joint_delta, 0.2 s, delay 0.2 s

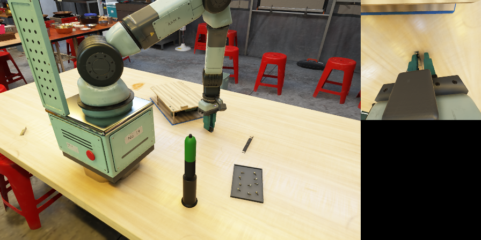R joints 38 58 19 114 119 -18 144, 386 -190 16, 0 0 -100, 92 -39 0, 18. Camera -430 -567 579, 72 46 -51, 54 -84 -1

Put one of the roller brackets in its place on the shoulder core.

R500500500500500500500482
